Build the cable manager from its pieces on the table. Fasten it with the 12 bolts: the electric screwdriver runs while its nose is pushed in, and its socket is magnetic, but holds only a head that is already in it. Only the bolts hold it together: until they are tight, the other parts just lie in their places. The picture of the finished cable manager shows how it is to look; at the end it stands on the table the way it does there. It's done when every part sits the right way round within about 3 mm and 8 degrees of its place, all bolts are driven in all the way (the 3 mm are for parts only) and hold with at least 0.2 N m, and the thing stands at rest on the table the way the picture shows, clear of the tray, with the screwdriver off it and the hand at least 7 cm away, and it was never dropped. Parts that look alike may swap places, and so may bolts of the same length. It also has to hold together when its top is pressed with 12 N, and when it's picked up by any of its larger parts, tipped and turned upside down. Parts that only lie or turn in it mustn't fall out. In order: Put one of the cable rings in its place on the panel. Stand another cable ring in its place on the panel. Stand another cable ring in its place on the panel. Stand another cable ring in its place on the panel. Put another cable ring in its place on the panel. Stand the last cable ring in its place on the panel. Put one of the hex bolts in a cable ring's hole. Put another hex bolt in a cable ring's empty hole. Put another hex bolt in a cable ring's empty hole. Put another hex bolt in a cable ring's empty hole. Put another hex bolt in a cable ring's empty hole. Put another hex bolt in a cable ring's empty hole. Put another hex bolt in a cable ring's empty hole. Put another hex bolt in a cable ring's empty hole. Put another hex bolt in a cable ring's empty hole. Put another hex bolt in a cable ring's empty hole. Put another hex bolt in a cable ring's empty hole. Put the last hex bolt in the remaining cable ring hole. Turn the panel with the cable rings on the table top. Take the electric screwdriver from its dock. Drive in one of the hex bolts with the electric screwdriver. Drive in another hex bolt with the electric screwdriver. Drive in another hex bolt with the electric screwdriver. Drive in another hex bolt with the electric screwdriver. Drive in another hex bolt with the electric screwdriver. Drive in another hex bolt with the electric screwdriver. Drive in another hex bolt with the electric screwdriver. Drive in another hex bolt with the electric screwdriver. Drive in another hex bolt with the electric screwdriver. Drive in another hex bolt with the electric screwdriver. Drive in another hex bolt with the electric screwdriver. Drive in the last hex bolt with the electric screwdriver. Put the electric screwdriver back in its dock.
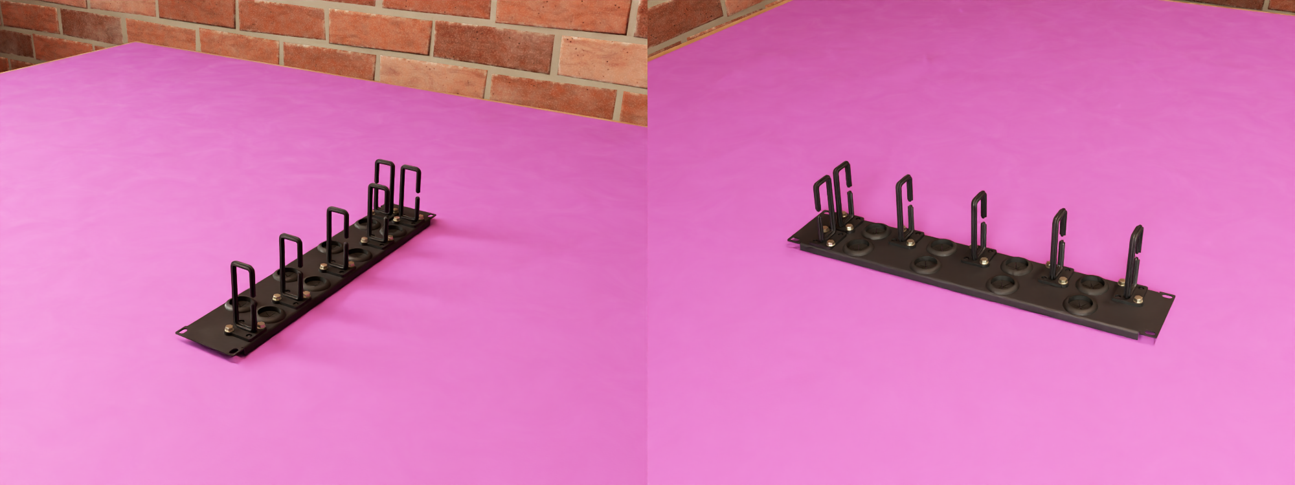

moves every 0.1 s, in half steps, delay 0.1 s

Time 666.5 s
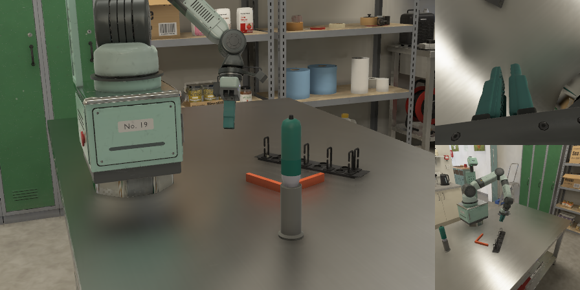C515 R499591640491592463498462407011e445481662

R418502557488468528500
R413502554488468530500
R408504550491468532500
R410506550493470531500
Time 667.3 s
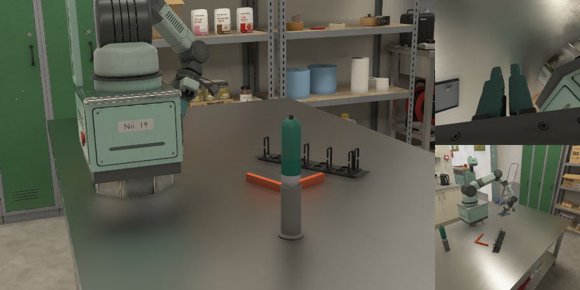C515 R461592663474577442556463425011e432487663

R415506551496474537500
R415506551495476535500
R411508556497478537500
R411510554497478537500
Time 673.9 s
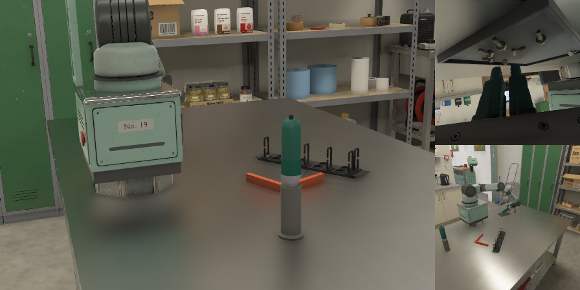C515 R424605685459556428587500451011e436518668

hold
R500502500
R500502500500500500489
hold
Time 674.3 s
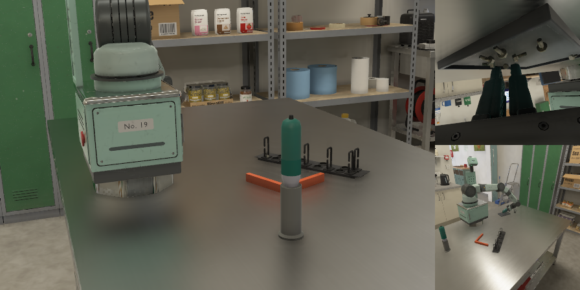C515 R424607685459556428587500451011e436519668

hold
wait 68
R502498500
R504494499
R509490495502498502500
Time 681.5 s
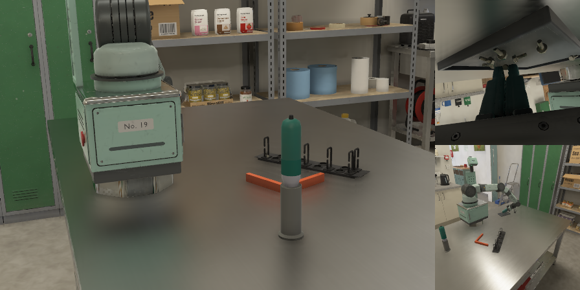C515 R425606685459556428587500451006e436519668

R520484485507496503500
R537480474513494506500
R553478464517490507500
R568478455522488509500e507426493
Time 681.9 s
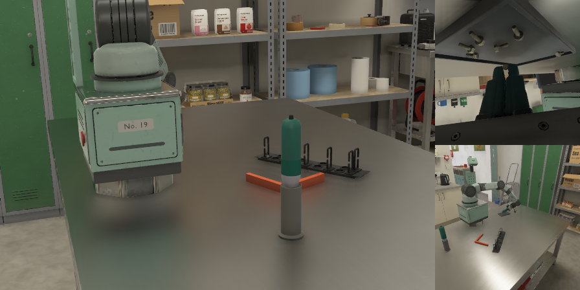C515 R431603681460560431589506454006e437507668

R581480449526486508500
R589482444528484508500
R594482439528482510500
R594482437528482510500
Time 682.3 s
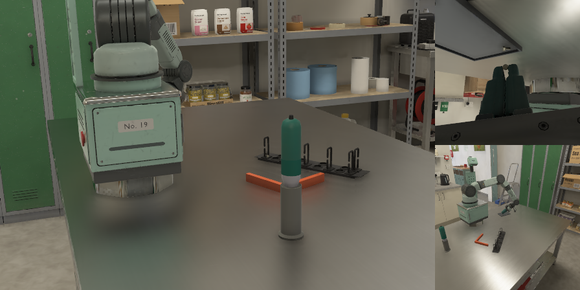C515 R448599670462570439592521466006e443491666

R586482440526482508500
R584480443525480506500
R586480442527480506500
R586482442527480506500
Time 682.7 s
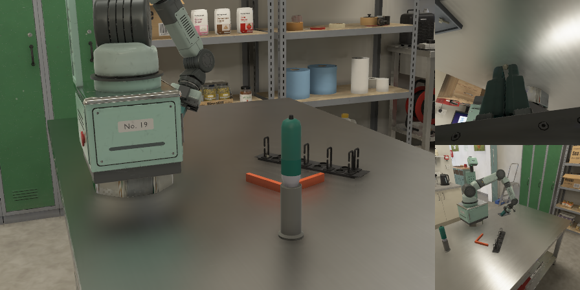C515 R467595657465579449594531485006e454478661

R586484442525480506500e545462475
R588482442527478504500
R586482440527478504500
R586484440525478502500e559468465
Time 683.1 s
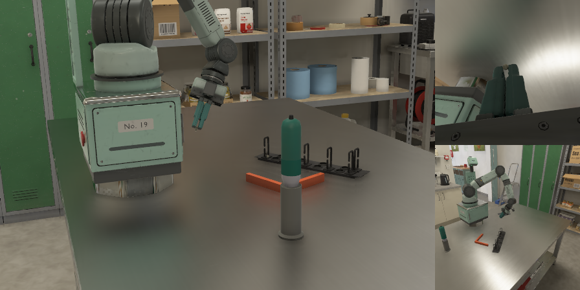C515 R486591644469587461593536506006e467469654

R588486440525478502500e554478470
R590488442525478502500
R592488440524478500500
R590486442524476498500e573476445
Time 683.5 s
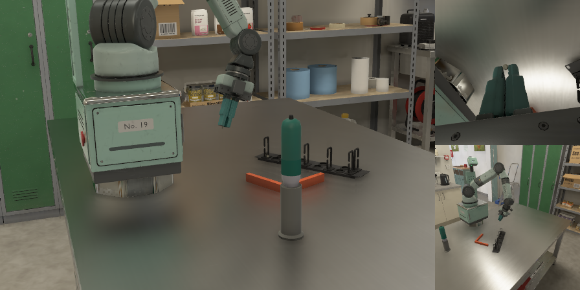C515 R506588631472592473590535528006e481464645

R584484443524476498500e561482448
R586482442524476498500
R586482442524476498500
R586482442524476496500
